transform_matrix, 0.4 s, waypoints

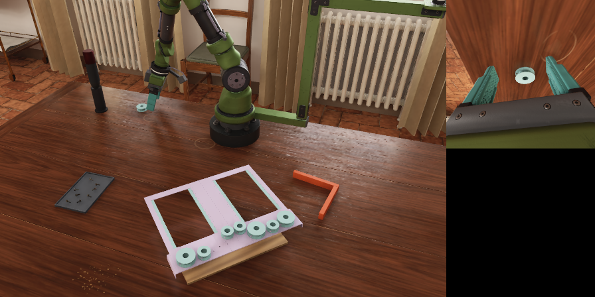R -56 -342 795, 8 -29 -95, 96 29 -1, 80. Camera 1028 359 1478, -76 -30 -58, -35 93 -1
matrix: -0.275 0.958 0.078 -0.056 0.912 0.286 -0.293 -0.342 -0.303 -0.009 -0.953 0.795; gripper: 0.080

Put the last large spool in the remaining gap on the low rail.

matrix: -0.659 0.750 0.052 -0.050 0.730 0.655 -0.196 -0.359 -0.181 -0.091 -0.979 0.796; gripper: 0.074
